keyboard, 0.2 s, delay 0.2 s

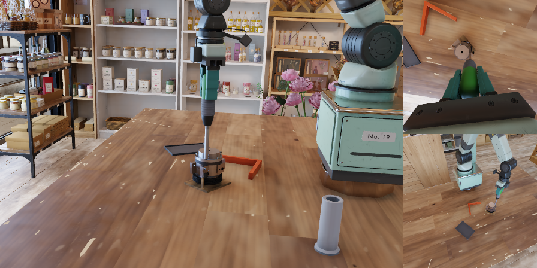R 24 177 1058, 0 100 0, 29 0 -96, 33. Camera 430, 1 26 97, 100 -3 0

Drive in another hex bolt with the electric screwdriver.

> f2 w1 x10
